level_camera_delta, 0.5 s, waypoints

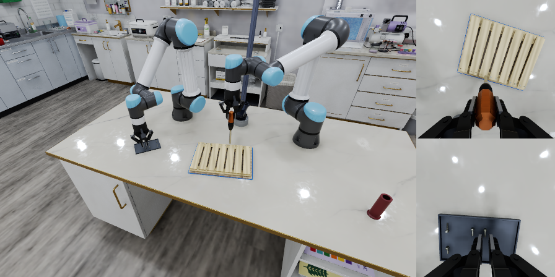R -394 767 986, 0 100 0, -90 0 -43, 10. L 106 576 967, 0 100 -1, -99 0 -12, 29. Camera 805, -2 60 80, 100 3 0

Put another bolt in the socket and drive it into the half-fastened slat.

R500511500500499501500 L499502500500500500481
